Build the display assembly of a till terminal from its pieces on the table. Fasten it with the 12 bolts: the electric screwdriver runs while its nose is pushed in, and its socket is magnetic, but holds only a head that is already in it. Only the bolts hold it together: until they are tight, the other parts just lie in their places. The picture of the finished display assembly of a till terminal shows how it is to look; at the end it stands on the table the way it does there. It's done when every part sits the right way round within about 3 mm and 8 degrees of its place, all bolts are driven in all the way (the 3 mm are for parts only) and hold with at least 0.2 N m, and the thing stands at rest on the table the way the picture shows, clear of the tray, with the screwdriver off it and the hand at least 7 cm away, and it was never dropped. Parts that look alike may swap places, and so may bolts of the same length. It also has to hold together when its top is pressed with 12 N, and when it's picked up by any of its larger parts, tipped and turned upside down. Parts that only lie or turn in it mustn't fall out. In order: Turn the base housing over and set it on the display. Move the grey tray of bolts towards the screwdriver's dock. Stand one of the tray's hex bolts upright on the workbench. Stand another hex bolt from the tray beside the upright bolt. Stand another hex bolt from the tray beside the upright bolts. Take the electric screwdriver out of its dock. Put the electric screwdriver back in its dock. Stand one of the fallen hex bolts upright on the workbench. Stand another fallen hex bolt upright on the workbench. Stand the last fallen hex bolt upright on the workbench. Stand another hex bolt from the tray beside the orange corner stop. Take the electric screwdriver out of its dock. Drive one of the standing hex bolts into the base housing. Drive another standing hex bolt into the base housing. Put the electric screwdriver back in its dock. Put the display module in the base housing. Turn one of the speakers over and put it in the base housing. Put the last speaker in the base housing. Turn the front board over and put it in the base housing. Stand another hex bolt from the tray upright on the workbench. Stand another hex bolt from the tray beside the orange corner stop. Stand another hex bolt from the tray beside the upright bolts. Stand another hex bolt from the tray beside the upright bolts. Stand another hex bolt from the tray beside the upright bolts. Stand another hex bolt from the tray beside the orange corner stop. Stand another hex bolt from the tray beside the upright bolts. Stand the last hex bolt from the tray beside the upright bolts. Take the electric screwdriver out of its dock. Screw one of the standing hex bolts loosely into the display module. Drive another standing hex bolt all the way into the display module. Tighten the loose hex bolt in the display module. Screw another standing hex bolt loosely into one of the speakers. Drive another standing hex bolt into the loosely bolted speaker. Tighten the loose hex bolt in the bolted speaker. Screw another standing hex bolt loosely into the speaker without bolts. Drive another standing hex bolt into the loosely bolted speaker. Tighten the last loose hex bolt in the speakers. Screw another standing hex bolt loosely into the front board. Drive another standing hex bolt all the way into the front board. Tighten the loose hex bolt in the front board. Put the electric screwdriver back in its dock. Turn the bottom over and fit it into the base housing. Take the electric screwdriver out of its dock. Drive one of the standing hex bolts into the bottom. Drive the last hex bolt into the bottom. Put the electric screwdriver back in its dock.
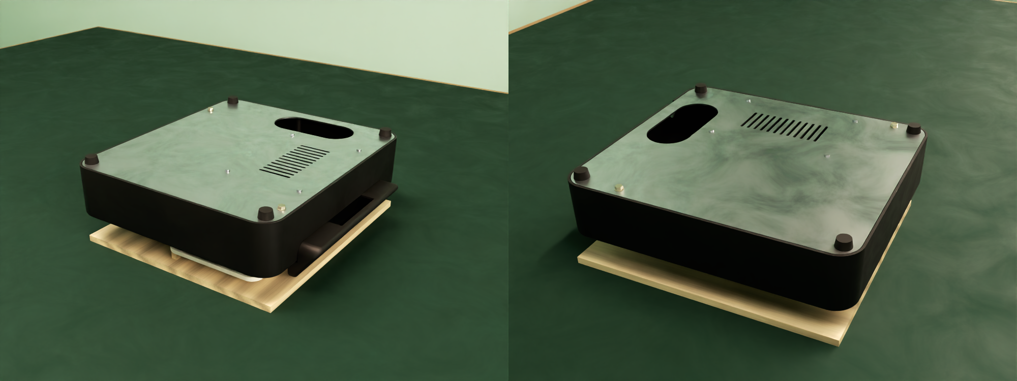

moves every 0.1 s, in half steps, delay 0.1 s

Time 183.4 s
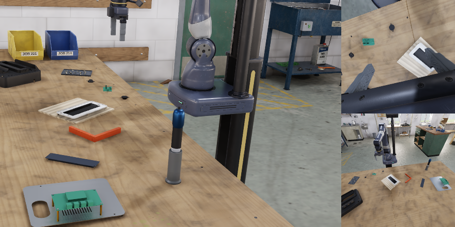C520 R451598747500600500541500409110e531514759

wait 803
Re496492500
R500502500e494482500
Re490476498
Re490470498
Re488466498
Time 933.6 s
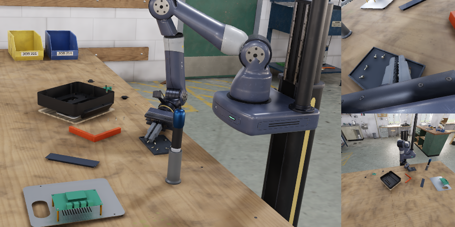C520 R492663636462547421410500544006e497553686

R494478510508488512500
R488480516511480522500
R481484522517472530500
R477490525521466535500
R475496527523462537500
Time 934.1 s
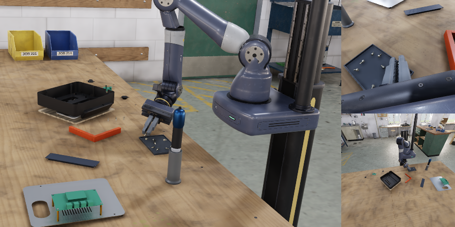C520 R489659640467549420406478526006e501546688

R475498529525460539500
R477498527525460539500
R477500525525460537500
R479502526525460535500
R477500525527460537500
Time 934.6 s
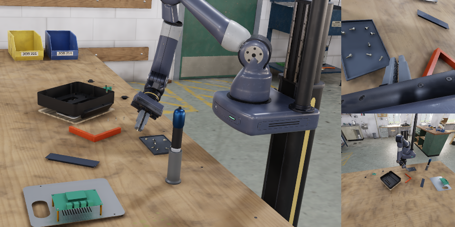C520 R483658647477557421416448486006e505541691

R475500525527460537500
R475500525525458535500
R477500527527458533500
R477500527527458533500
R475498527527456531500
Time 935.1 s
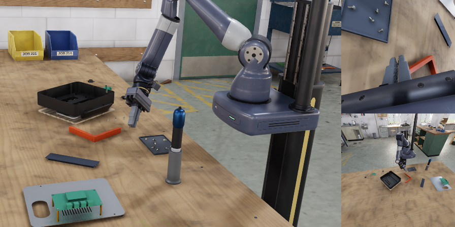C520 R476659655486572432456434440006e507536690

R475500529527456531500
R475500529527456531500
R477498527527456529500
R477498527527456527500
R475498531527454527500
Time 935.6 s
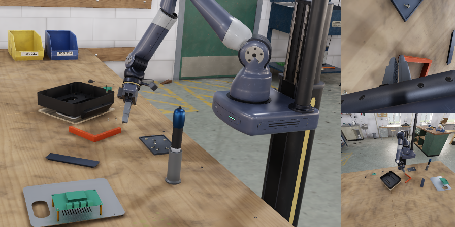C520 R469659662490583445500445417006e509533688

R475498531527452525500
R475496531527452525500
R475496529527454523500
R475498531527454523500
R473500531528452521500
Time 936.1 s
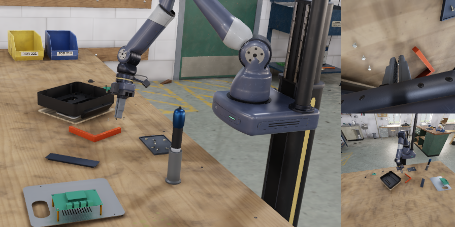C520 R462658672489593466554477419006e510531685

R475506527526458517500
R481512522520466514500
R490518516514476510500
R496520510508486506500
R498518504504494502500
